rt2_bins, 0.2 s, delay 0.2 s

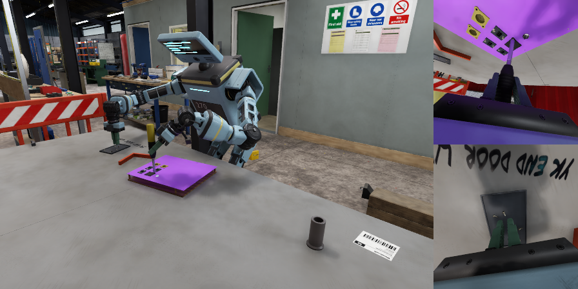R 579 -285 39, 0 0 -100, -44 90 0, 9. L 644 235 142, 52 -49 -70, 68 73 0, 30. Base. Camera 1184 1174 523, -66 -68 -32, -71 70 0

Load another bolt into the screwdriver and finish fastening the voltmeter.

0 127 128 123 128 128 127 232 129 127 126 128 128 129 254 128 128 128
